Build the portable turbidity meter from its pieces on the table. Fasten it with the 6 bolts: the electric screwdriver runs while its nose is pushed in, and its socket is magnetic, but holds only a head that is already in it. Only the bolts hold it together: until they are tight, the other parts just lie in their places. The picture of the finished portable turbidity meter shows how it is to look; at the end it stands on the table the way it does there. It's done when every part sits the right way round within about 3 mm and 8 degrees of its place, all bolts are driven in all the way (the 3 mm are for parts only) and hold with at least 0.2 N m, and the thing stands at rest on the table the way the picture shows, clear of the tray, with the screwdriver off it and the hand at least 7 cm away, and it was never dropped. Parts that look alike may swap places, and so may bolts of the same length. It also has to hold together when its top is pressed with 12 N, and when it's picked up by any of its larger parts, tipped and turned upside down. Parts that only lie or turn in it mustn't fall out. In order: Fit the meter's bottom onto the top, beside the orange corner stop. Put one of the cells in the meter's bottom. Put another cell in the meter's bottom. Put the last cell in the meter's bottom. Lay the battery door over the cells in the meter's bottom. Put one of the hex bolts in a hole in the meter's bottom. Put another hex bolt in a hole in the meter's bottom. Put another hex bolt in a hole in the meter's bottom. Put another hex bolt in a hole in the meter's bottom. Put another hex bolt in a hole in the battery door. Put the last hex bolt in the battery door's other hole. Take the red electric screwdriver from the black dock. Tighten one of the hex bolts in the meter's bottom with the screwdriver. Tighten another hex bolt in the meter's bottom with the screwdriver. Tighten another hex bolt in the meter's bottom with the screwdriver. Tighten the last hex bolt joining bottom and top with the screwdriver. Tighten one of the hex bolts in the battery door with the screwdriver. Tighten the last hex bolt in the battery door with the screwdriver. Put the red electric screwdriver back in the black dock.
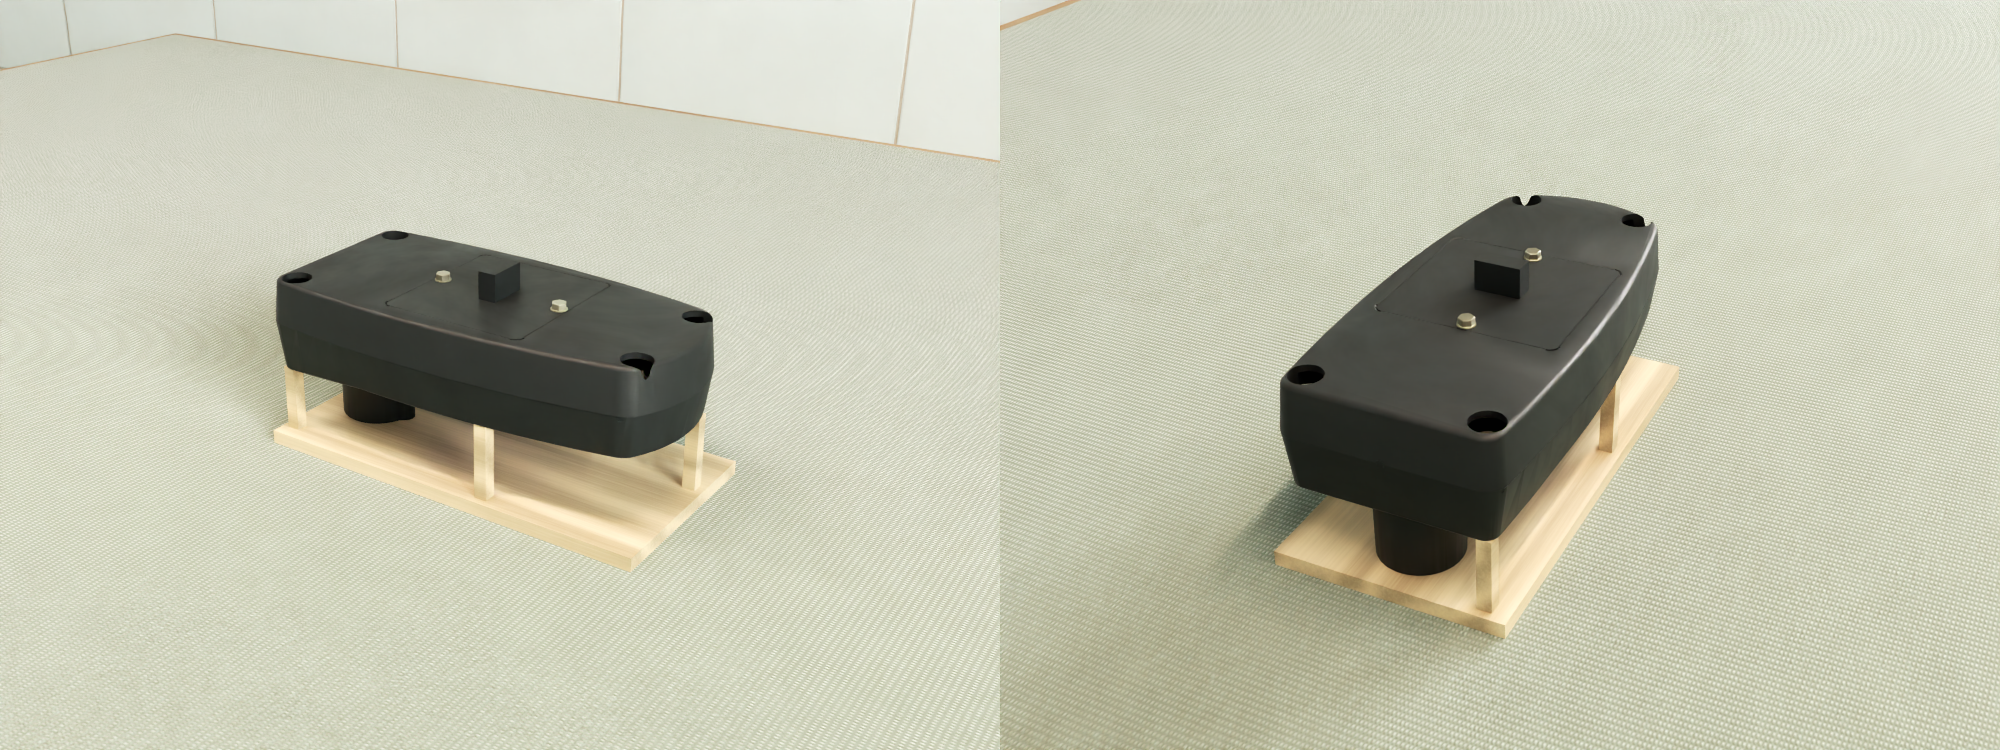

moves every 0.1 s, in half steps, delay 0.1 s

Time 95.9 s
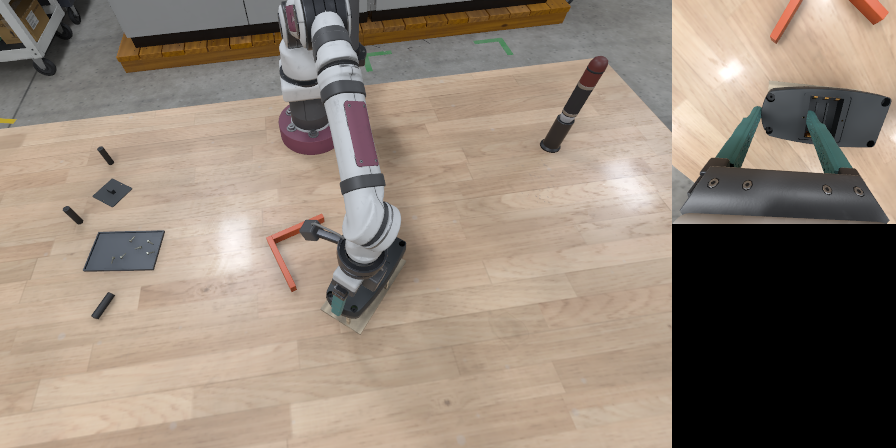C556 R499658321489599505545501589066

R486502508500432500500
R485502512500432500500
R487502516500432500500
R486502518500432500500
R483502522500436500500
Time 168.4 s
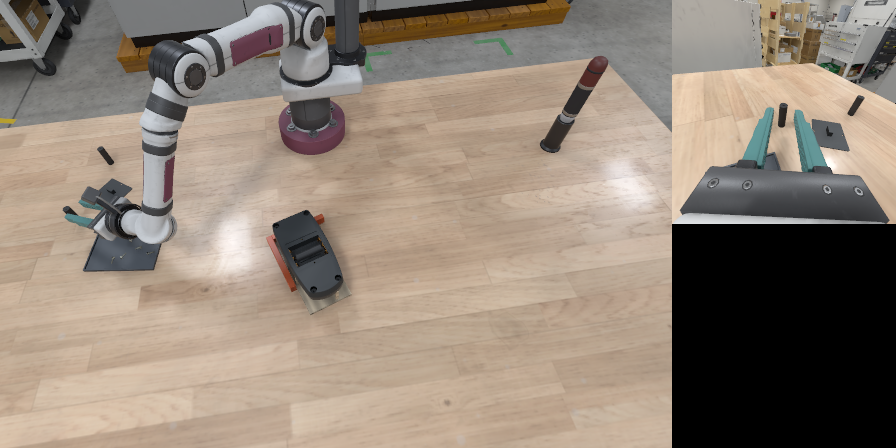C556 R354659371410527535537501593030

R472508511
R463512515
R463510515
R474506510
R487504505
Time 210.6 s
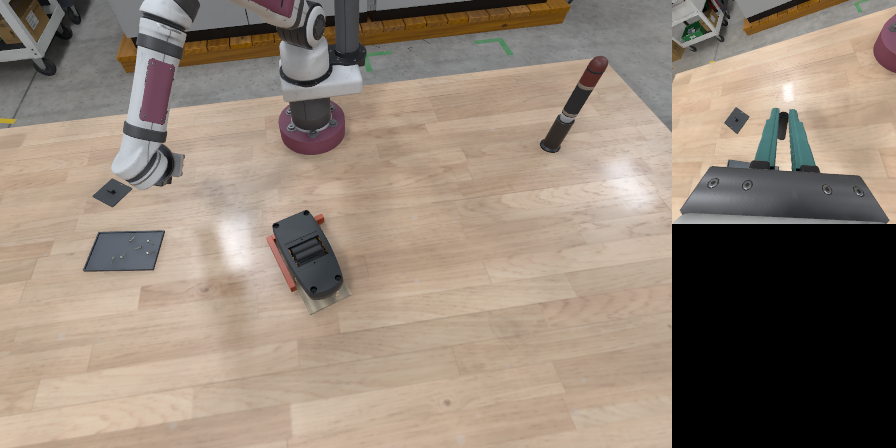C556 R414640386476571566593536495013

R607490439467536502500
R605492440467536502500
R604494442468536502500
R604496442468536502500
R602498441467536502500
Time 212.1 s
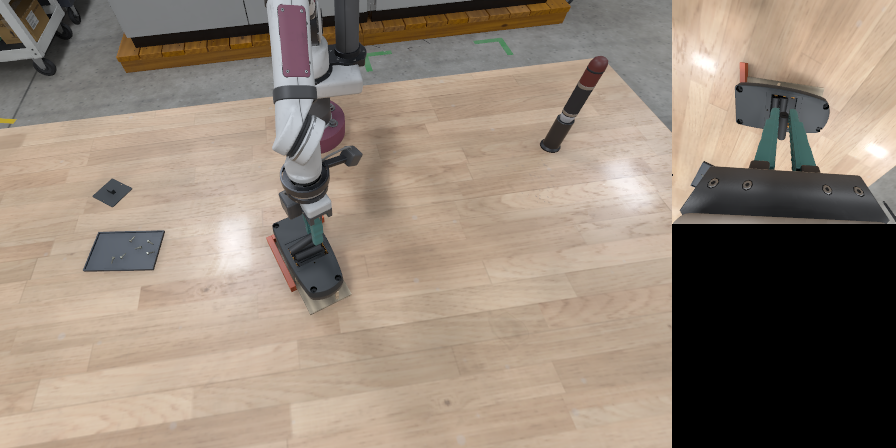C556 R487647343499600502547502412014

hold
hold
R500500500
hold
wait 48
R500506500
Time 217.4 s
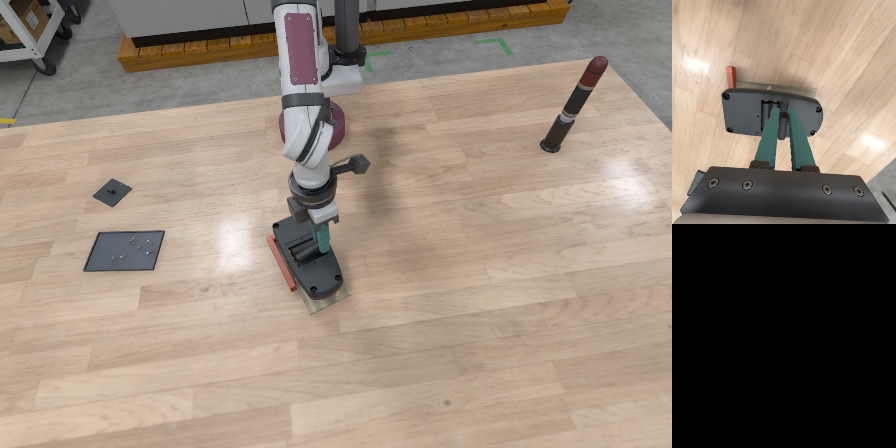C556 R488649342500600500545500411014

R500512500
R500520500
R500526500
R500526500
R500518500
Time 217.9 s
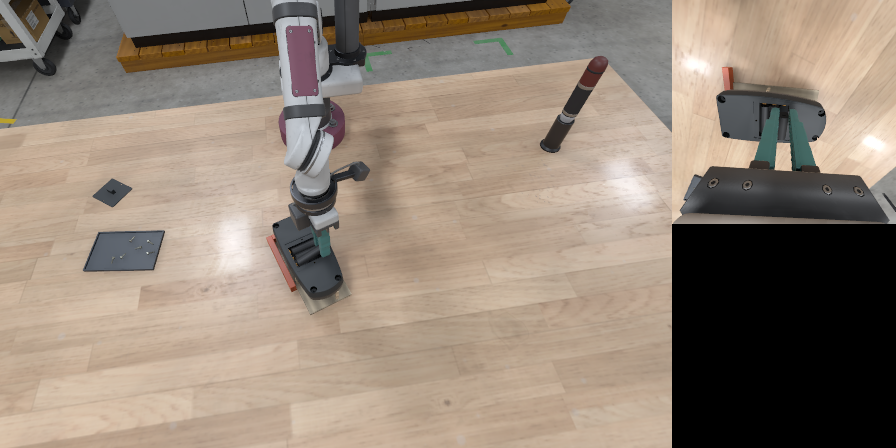C556 R488654342500600500545500411014

R500510500
R500506500
hold
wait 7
R500500500500500500514
R500500500500500500508
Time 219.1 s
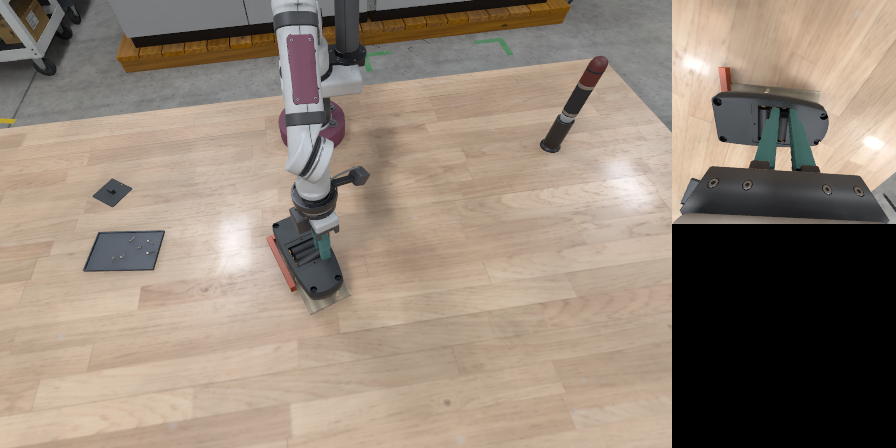C556 R488656342500600500545500411014

hold
hold
R500498500500500500492
R500494500
R498490501500500500493
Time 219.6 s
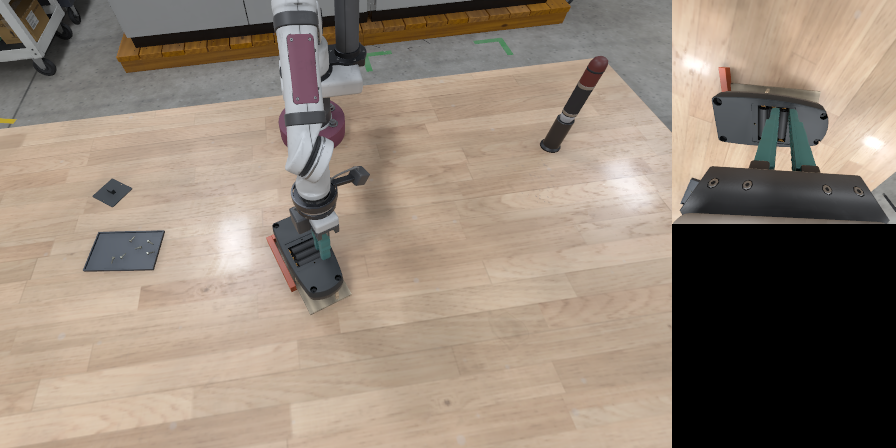C556 R488655342500600500545500411014

R491492504
R485498506
R491504504
R498510501
R500512500
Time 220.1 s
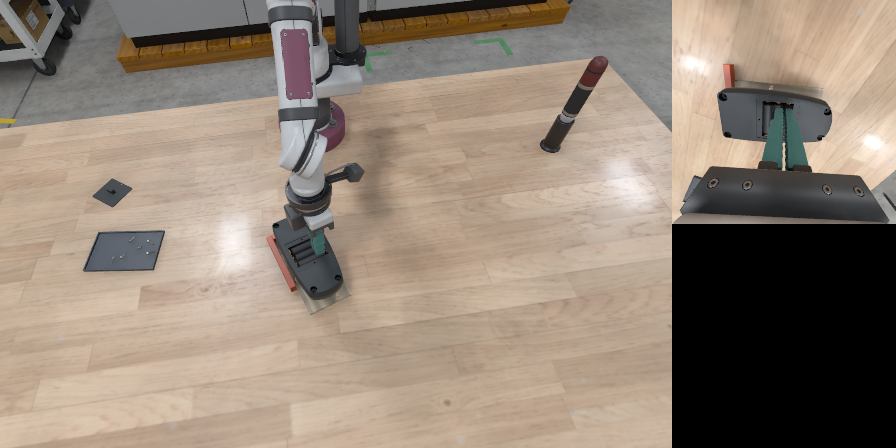C556 R486655343500600500545500411003

R498512501
R498508501
R498508501
hold
hold
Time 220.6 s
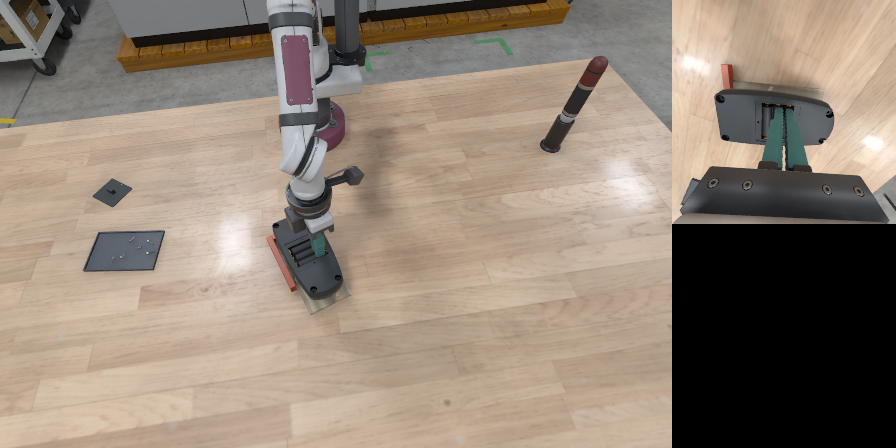C556 R486657343500600500545500411003

hold
hold
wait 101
R498504501
R498496501
R493482503
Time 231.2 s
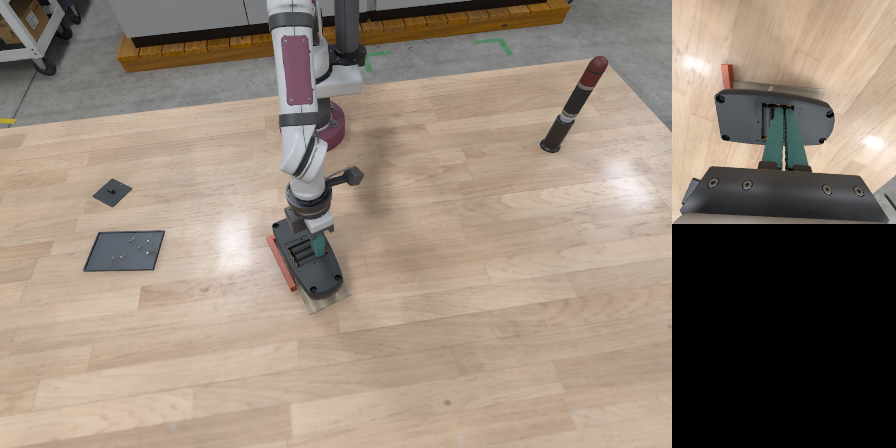C556 R486657343500600500545500411003

R477464511500504500500
R457454521500510500500
R434458528500516500500
R415468535503520501527
R404476540503522501500
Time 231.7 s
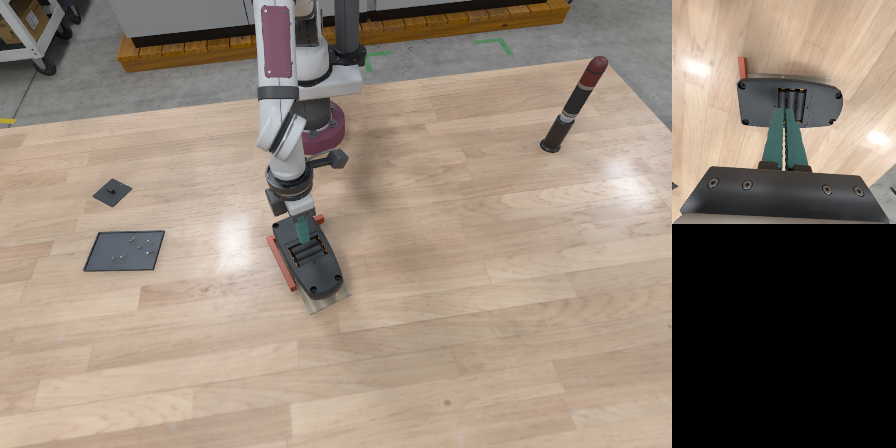C556 R475648347500600499537499407003

R400484541501522502500
R398490542501522502500
R400494541503522503500
R400498541503522503500
R401502543501522502500
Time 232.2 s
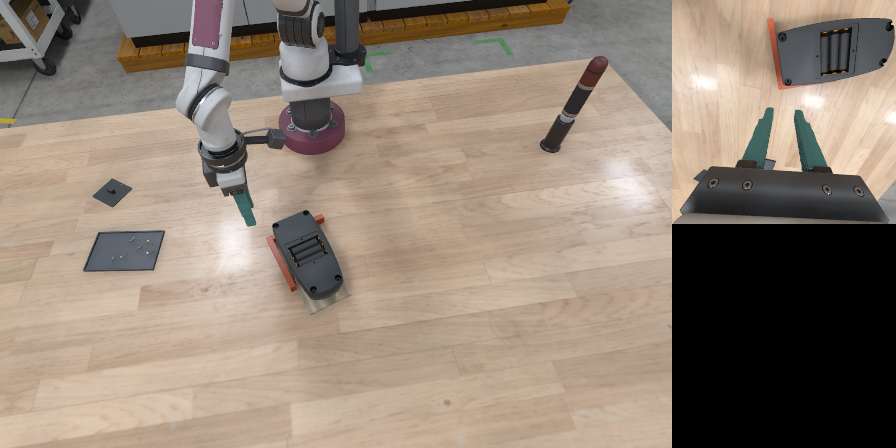C556 R449644358500600500519500402030

R399502544501522502500
R399504544501522504500
R397504544501522504500
R395506545501524504500
R395508545501524504500
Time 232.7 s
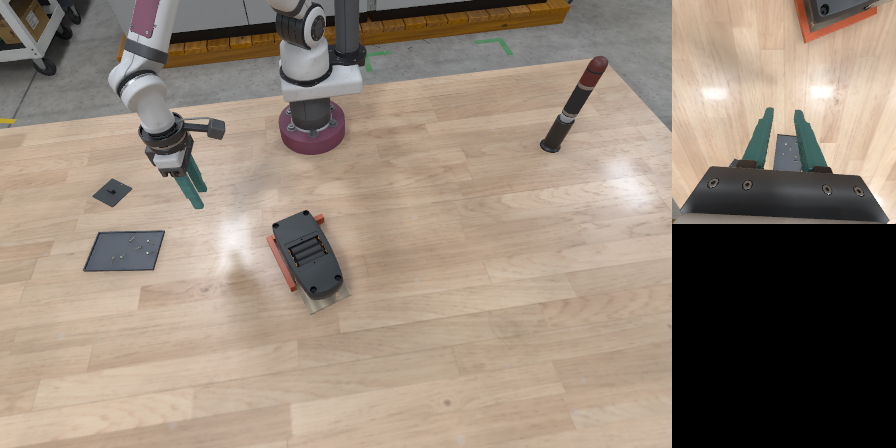C556 R423645369501600500499500400030

R395508543501522504500
R396510543501522502500
R397510544501522502500
R397514544501522504500
R397518544501522504500
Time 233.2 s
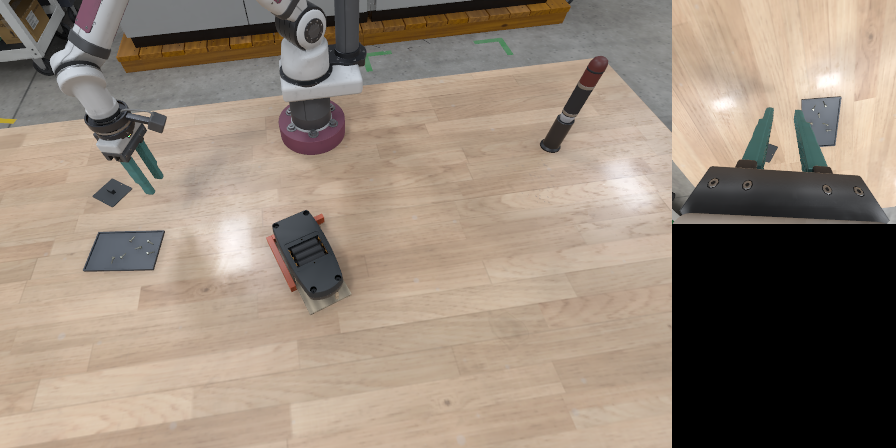C556 R397648380501600500479500402030

R396522543501522504500
R398524542501522504500
R399530544501522504500
R405536543501522502500
R418540538501520502500
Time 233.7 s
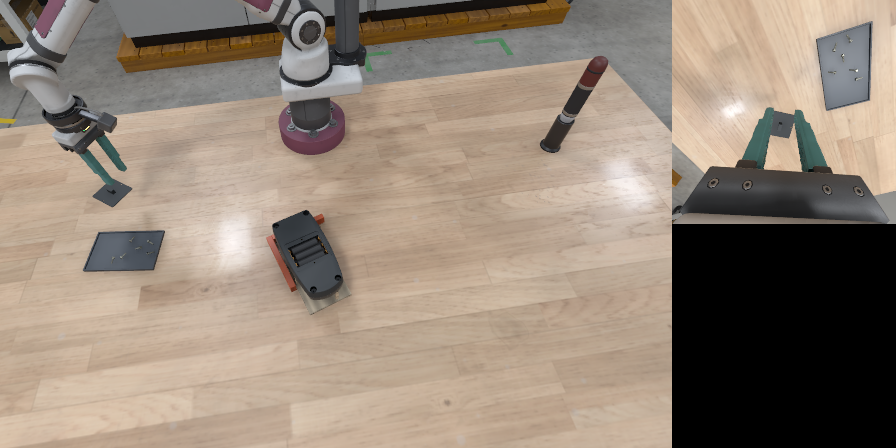C556 R371654390500600501460501408030

R434540530500514504500
R457536517500508504500
R478528509
R492516501501502502500
R498506501501502502500
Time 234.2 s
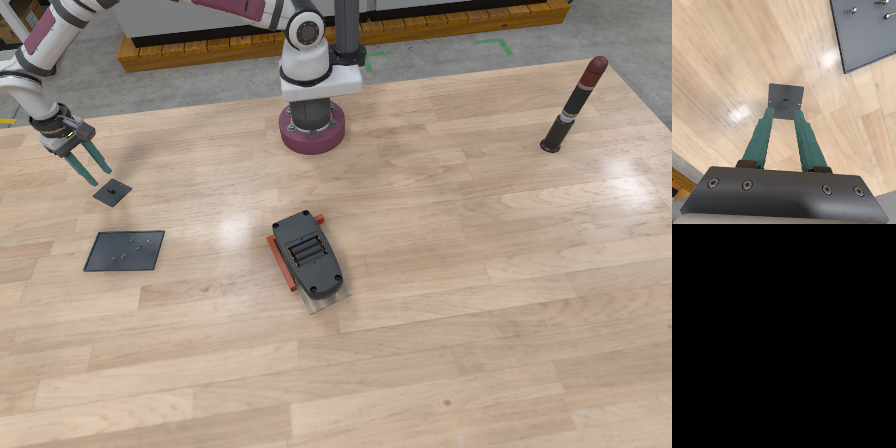C556 R360663396500600501452501412030

hold
hold
hold
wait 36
R499508498
R499518498
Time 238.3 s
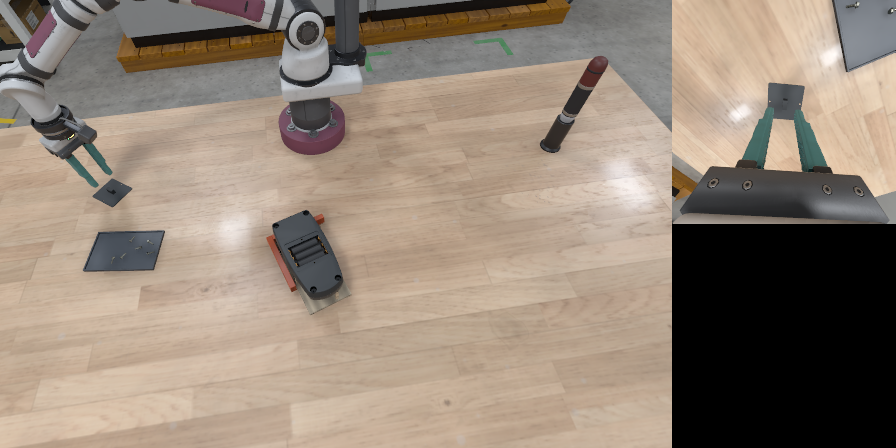C556 R359663396499600501452501413030

R500530500
R500538500
R500538500
R497532499
R499522498
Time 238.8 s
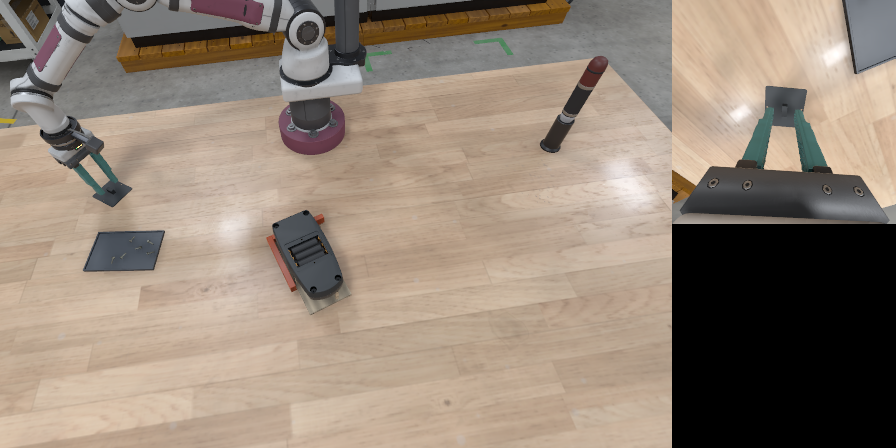C556 R359671396500600501452501413030

R500514500
hold
R500502500
hold
R500500500500500500470
hold
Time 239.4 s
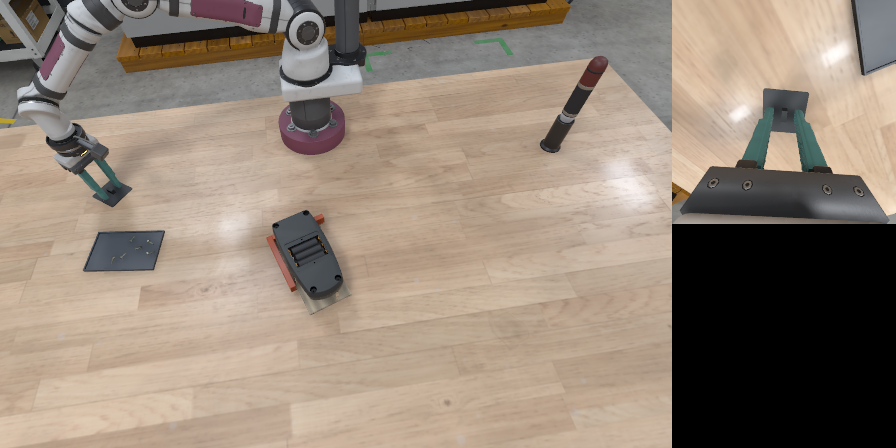C556 R359674395499600501452501413030

hold
hold
hold
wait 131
R500498500
R502488499
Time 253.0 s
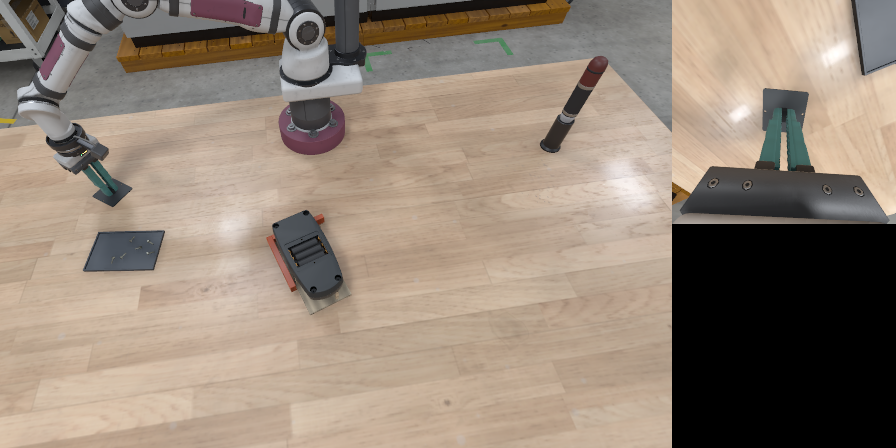C556 R359674396499600501452501413007

R507474495500498500500
R522460489500494500500
R542448481500488500500
R567446469499484498500
R587452460501480497500
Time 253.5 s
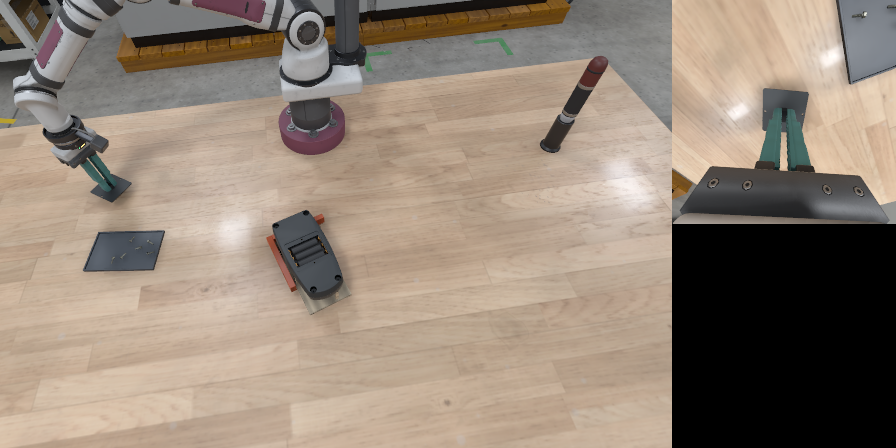C556 R365665393498600501457500410007

R599458457501476497500
R603462456501476497500
R603466456500476496500
R605468455500476496500
R604468457499476498500
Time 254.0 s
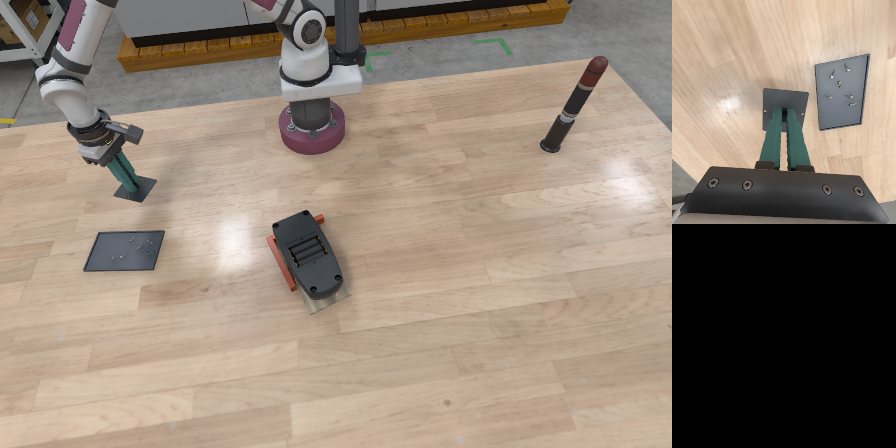C556 R391655381498600501476500403007

R604470457499476498500
R605470457500476496500
R607472454500476496500
R607476454499476498500
R606480452499478498500
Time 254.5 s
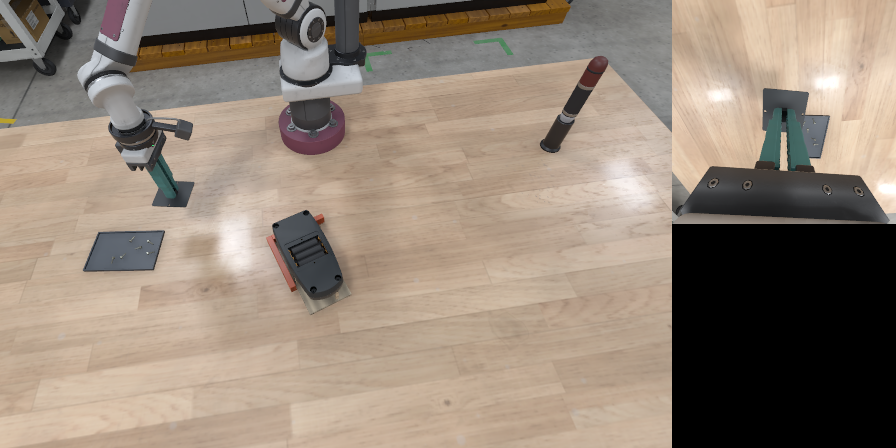C556 R418647370497600501498501400007

R606482452500478496500
R605484450500476496500
R605488450499476496500
R608492452499476498500
R608496453499476498500
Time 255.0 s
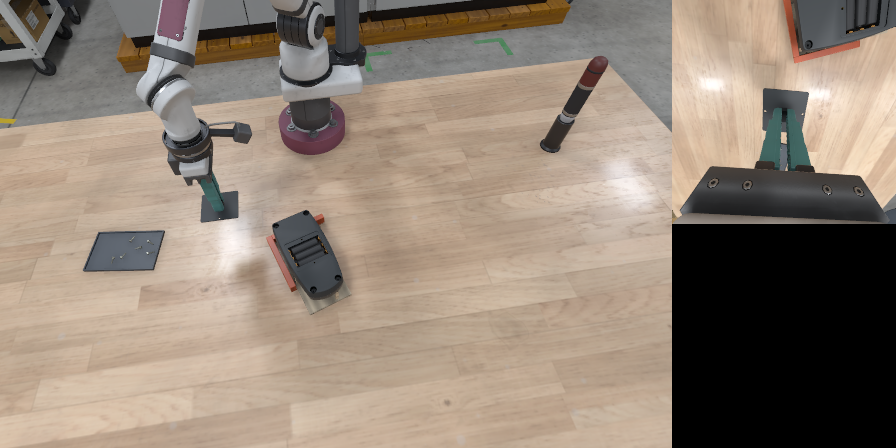C556 R445643358498600501518501402007

R608498453499476496500
R608502453499476496500
R605510455499476496500
R594522459499480498500
R576530468499484498500
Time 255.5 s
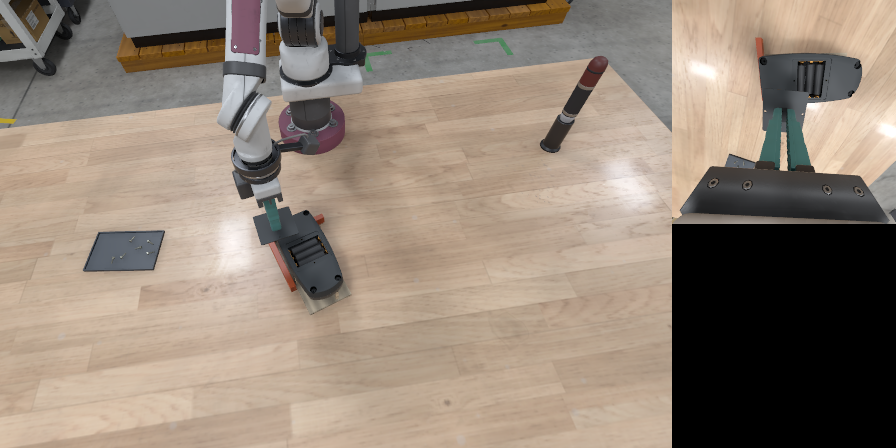C556 R472644347497600500538501408007

R548530481499488496500
R523526489
R509516495
hold
hold
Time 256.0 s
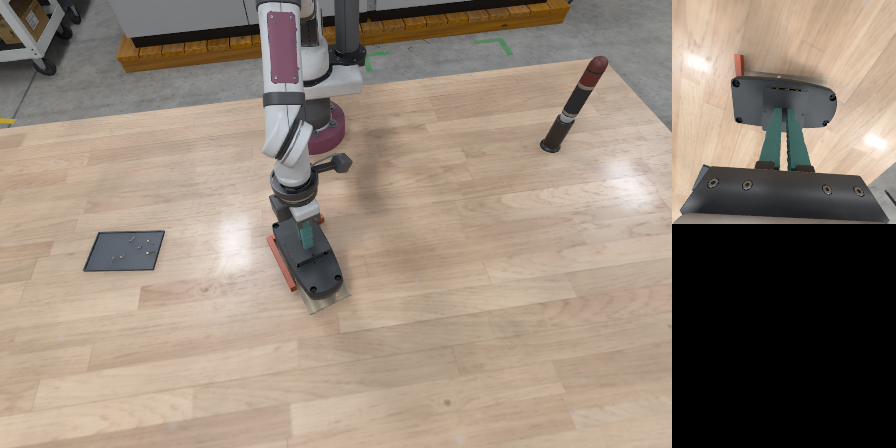C556 R481650343499600500545501410007

hold
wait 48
R502506499499500498500
R504518499498500494500
R502524499496500491500
R502522499497500493500
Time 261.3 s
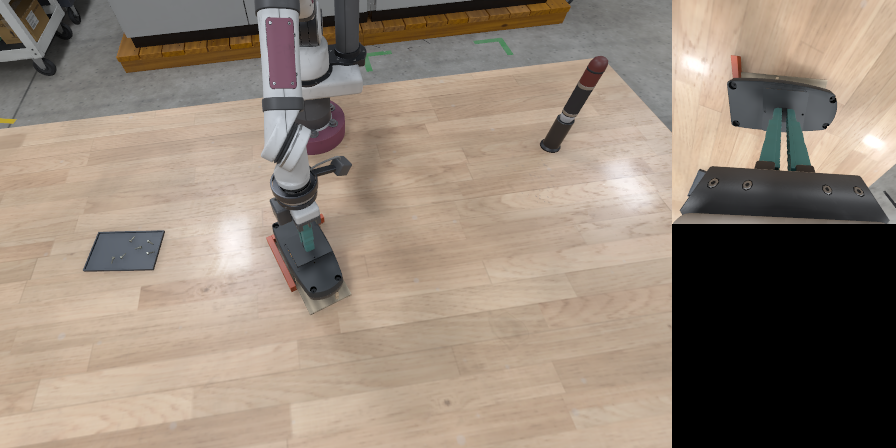C556 R481653343502600499544498410007

R502516499
R499510498499500498500
R497506499
R492504501
R490504502501498502500
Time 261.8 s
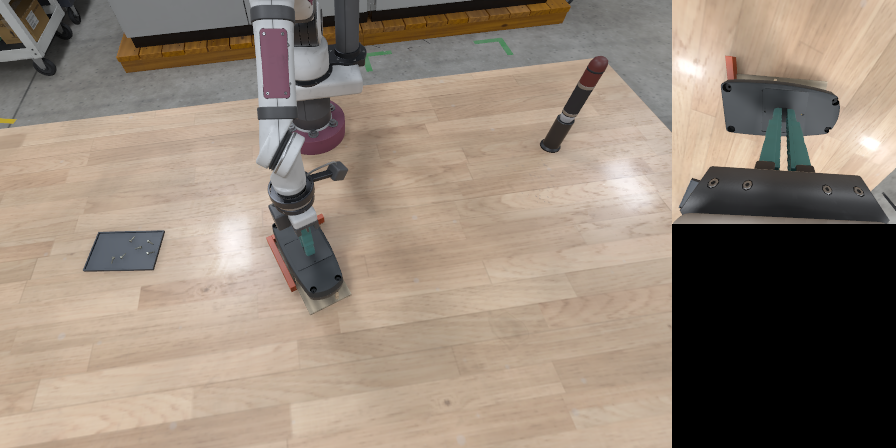C556 R481655343504600498544497410007

R491504504501496504500
R493504503503496507500
R495506504502496510500
R496506501501500508500
R496506501502504506500
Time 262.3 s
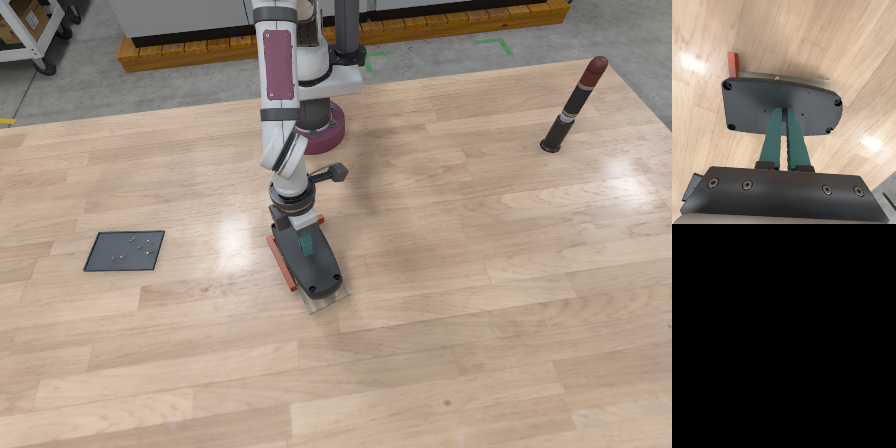C556 R480655343500600499545499411007

R498506501501506504500
R499506503501500504500
R499504503501498502500
hold
hold
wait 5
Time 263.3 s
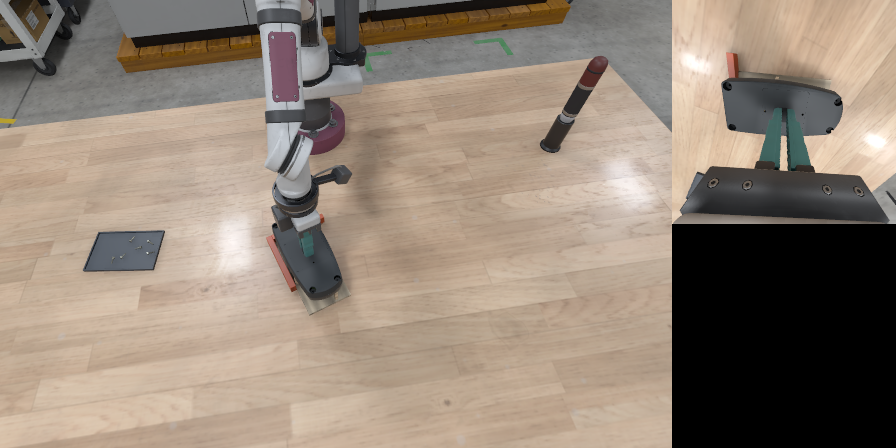C556 R481656343499600500544500410007

hold
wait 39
R499504503501498502515
R499504503501500502513
hold
hold
